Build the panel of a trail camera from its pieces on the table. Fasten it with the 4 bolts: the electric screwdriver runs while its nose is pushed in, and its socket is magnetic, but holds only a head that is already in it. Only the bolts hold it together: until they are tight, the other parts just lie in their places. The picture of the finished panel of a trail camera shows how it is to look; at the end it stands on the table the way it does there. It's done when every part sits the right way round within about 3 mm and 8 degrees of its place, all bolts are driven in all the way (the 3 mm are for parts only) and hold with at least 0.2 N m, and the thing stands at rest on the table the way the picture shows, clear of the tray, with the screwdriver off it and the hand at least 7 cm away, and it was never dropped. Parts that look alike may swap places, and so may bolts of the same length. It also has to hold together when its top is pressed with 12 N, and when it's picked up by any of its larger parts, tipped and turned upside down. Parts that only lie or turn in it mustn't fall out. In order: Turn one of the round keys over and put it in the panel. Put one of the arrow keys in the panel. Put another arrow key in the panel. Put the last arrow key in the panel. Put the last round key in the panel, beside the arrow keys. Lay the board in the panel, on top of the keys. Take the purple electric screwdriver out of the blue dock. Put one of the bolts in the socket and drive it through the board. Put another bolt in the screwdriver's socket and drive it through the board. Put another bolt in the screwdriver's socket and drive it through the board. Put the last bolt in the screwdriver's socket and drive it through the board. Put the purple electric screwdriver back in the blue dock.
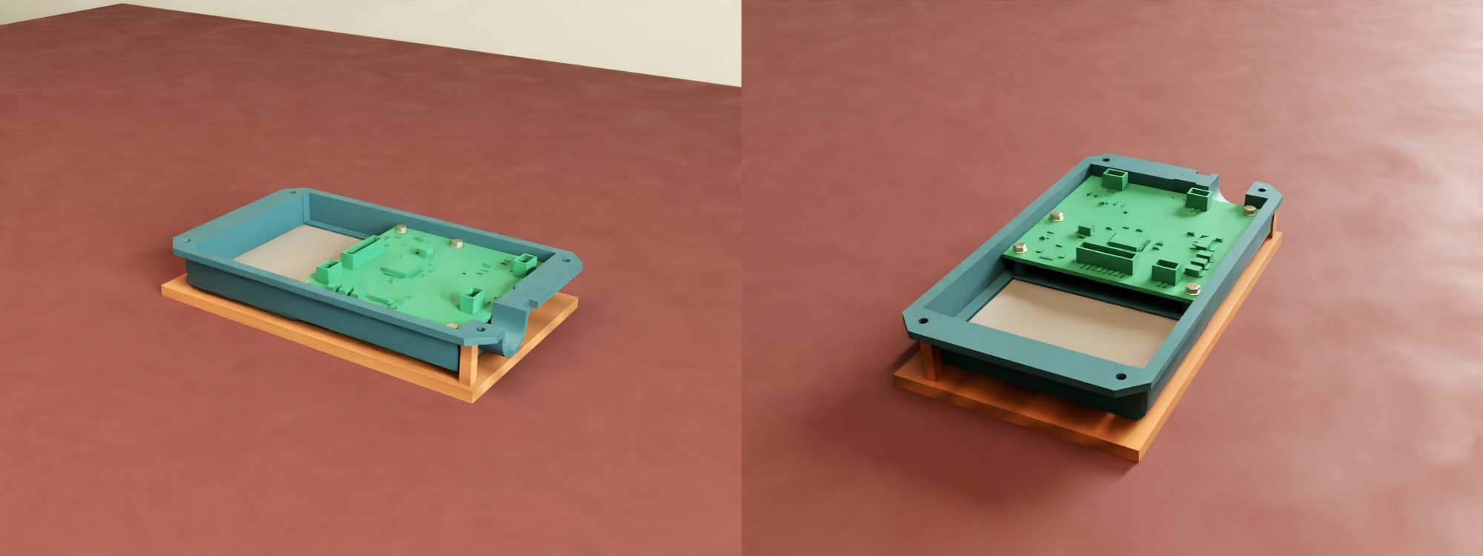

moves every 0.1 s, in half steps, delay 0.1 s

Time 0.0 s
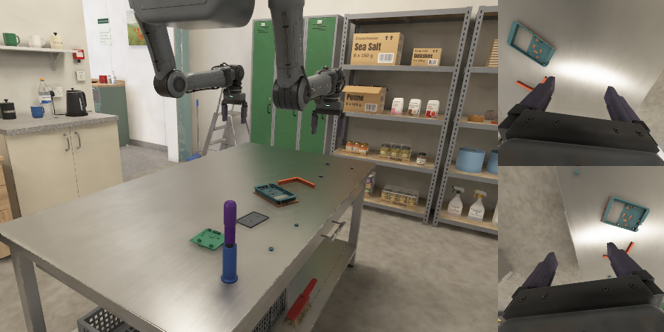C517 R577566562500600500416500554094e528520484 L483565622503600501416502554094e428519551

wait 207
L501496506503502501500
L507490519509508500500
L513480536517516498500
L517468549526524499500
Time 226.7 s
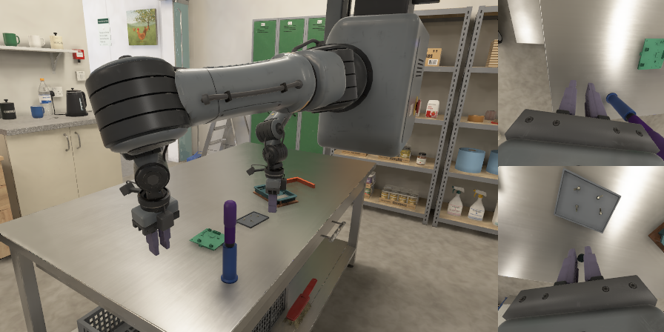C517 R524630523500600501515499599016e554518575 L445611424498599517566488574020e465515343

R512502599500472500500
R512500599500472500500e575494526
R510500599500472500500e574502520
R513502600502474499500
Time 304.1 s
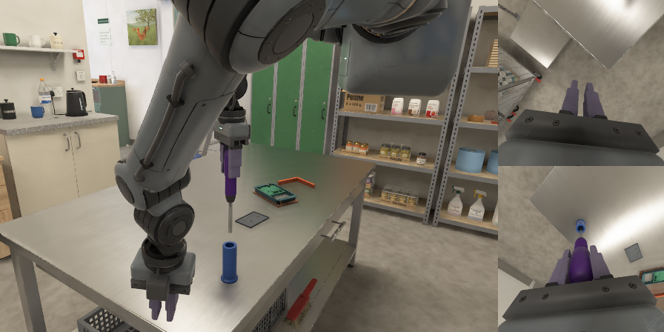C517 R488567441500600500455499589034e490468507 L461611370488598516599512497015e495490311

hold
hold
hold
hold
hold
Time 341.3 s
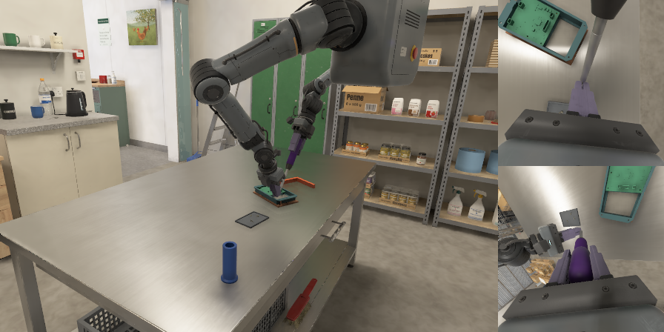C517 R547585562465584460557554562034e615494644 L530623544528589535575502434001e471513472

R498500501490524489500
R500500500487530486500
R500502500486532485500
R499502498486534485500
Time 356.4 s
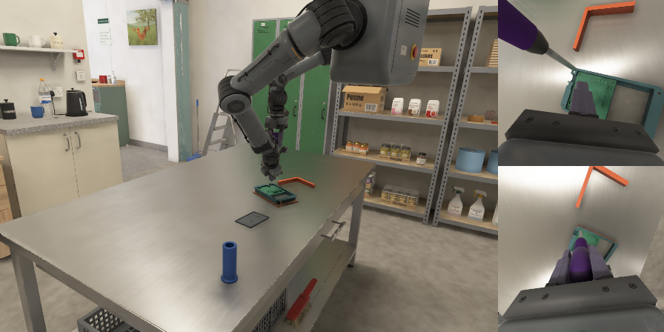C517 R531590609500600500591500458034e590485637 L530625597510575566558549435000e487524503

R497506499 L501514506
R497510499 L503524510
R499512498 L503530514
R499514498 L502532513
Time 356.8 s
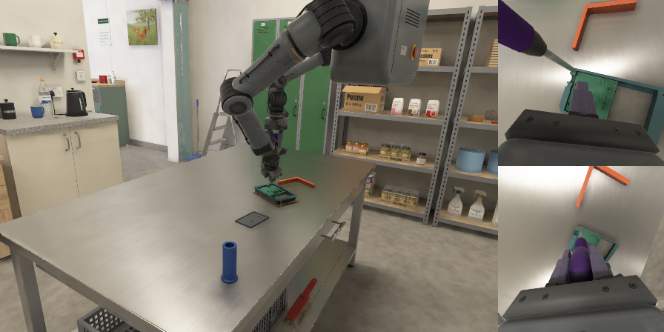C517 R531591609500600500591500458034e589486637 L530627598511575566558549435000e489526504

R497512499 L501530511
R498506501 L501524506
R500502500 L499516503
L498508501
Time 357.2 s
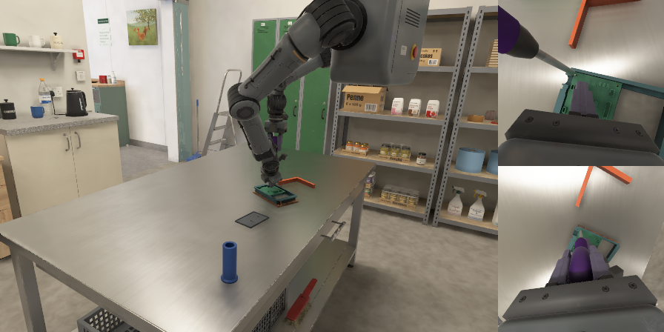C517 R531594609501600500591500458034e589488636 L530635601511575566558549435000e494530507

L500504500
hold
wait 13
R500500500
R499502498
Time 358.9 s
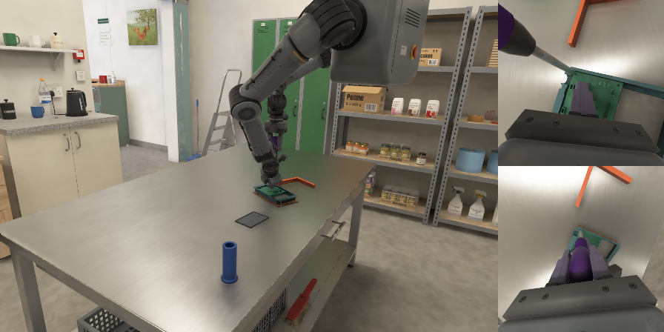C517 R531595609500600500591500458034e589488636 L530636601510575566558549435000e495530507

R499504498
hold
R501502502
R500504500
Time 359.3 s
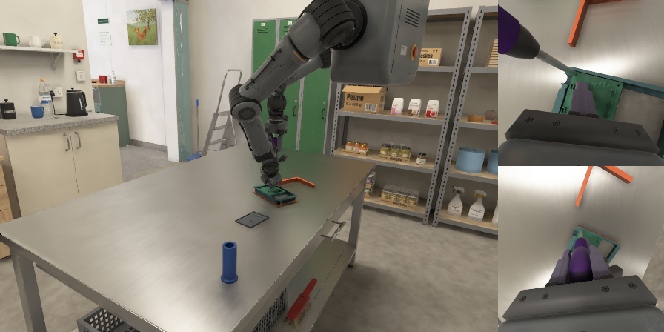C517 R531595608500600500591500458034e589488636 L530636601510575566558549435000e495530507

R500504500
R500502500
hold
R500500500
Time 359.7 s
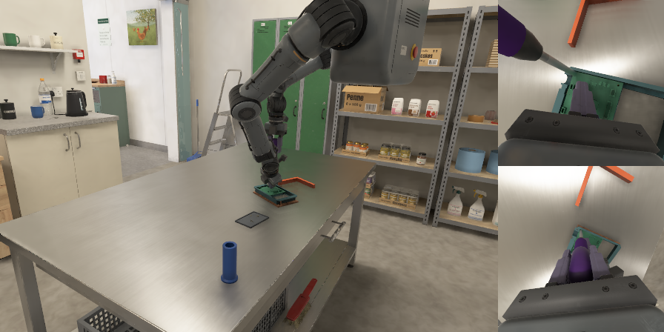C517 R531596608500600500591500458034e588489636 L530636601510575566558549435000e495530507

R500500500
R500502500
R500502500
R500504500
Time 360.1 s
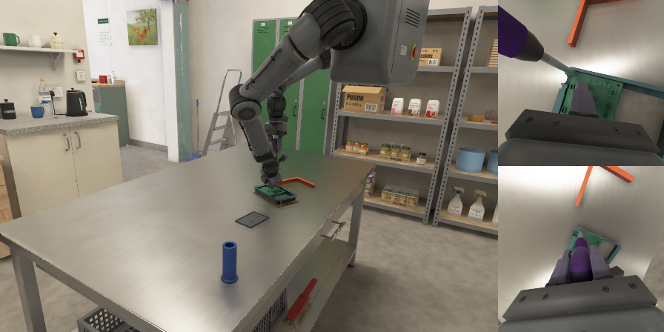C517 R531597608501600500591500458034e588489636 L530636601510575566558549435000e495530507

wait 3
R500504500
hold
hold
R502506499
hold
hold
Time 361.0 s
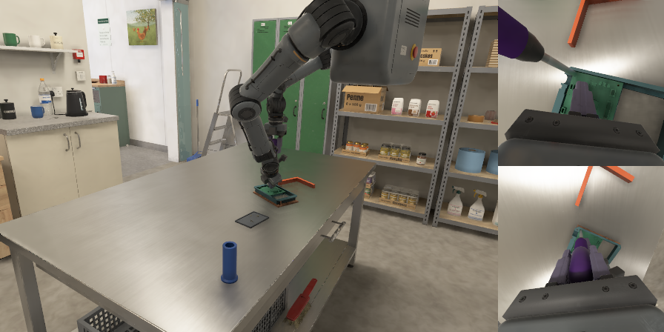C517 R531597608501600500591499458034e588490635 L530636601510575566558549435000e495530507

hold
R500506500
hold
R502506499
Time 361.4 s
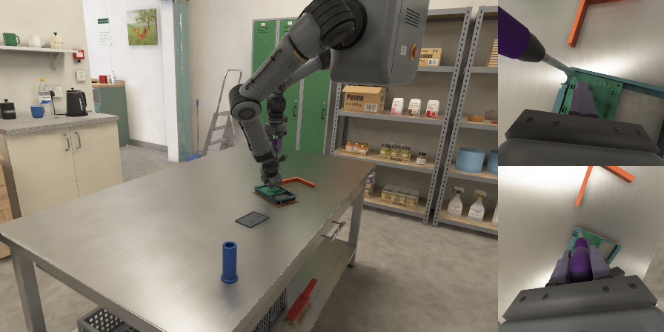C517 R531597608501600500591499458034e588490635 L530636601510575566558549435000e495530507

hold
hold
R501506502
hold
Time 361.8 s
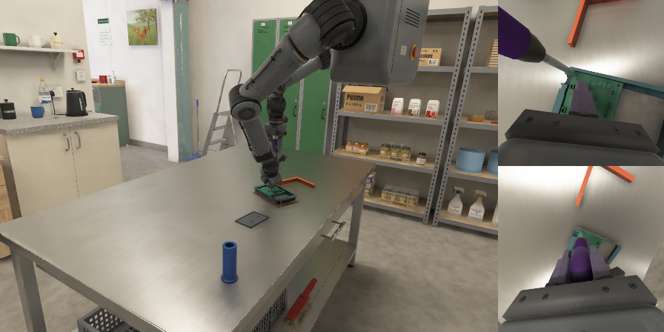C517 R531598608501600500591499458034e588490635 L530636601510575566558549435000e495530507

R502506499
R502508499
hold
hold
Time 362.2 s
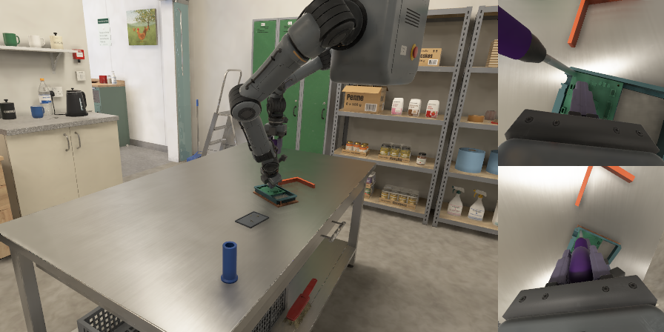C517 R531598608501600500591499458034e588490635 L530636601510575566558549435000e495530507

hold
hold
R502508499
hold
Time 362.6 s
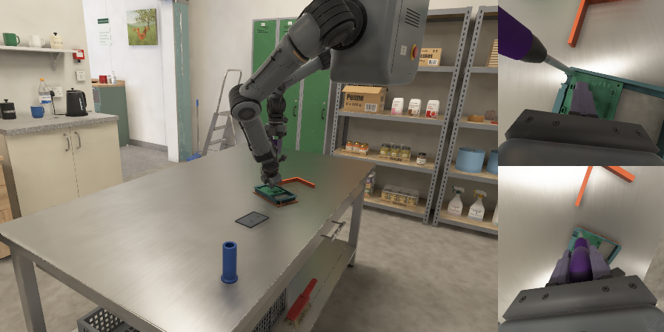C517 R531598608501600500591499458034e588490635 L530636601510575566558549435000e495530507

hold
hold
R500508500
hold
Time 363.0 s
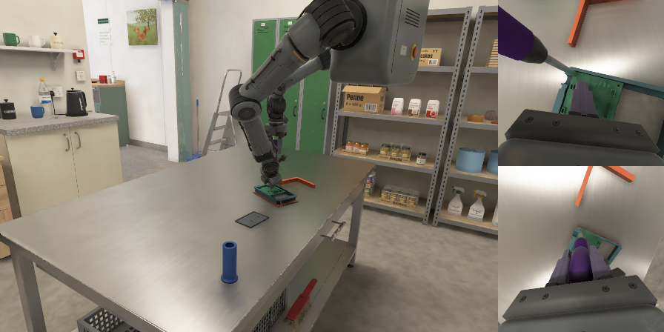C517 R531598608501600500591500458034e588490635 L530636601510575566558549435000e495530507

R502508499
hold
hold
hold
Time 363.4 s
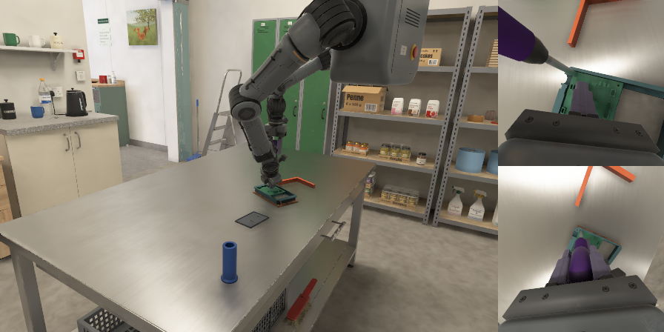C517 R531598608501600500591499458034e588490635 L530636601510575566558549435000e495530507

hold
R502508499
hold
hold
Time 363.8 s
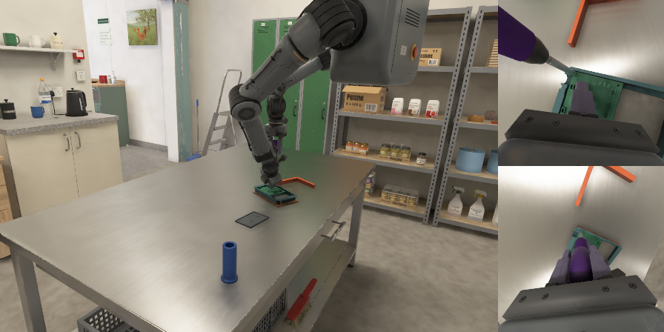C517 R531599608501600500591500459034e588490635 L530636601510575566558549435000e495530507

R502508499
hold
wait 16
R502504499
R502500499
